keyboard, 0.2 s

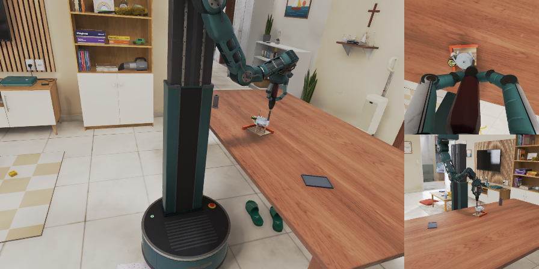R 422 403 1344, -3 100 8, 6 8 -100, 25, tips 0 -23 150, 17 10 148, -17 10 148. Base. Camera 627, 3 44 90, 100 -8 0

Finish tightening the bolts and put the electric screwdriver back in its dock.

> a3 r2 w1 l1 x15 thumb 0 2 -1 middle 0 0 -1
